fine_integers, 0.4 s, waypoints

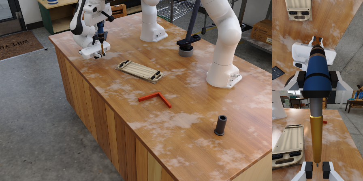R 563 -170 96, -17 98 -13, 99 17 0, 16. L 561 -163 290, 0 1 -100, 93 37 1, 37. Camera 1173 1180 917, -43 -67 -60, -84 55 -2
56349,-17035,9616,-11729,-13888,-10211,1593,56111,-16329,28994,-17544,-25991,-208,3683

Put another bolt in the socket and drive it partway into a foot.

56313,-17207,9670,-11731,-13886,-10209,1383,56158,-16274,29092,-17545,-26001,-207,0
